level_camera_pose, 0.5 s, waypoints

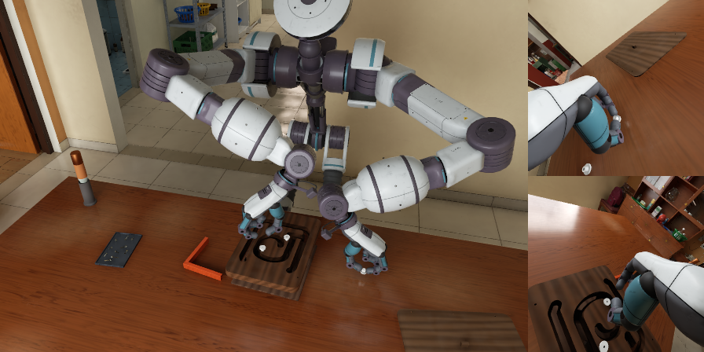R -21 827 917, -1 100 0, -97 -1 -25, 10, tips 24 37 133, 26 80 136, 9 54 92. L 284 949 891, 0 100 0, -96 0 28, 2, tips 24 -41 134, 27 -72 135, 9 -55 81. Base. Camera 971, -1 56 83, 100 2 0
R495707479499600500403499475010t500500500i500500500m500500500 L571737473500600500404500528002t500500500i500500500m500500500 B500500500

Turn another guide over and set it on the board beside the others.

L572727474491599515403488519000t501496499i501503498
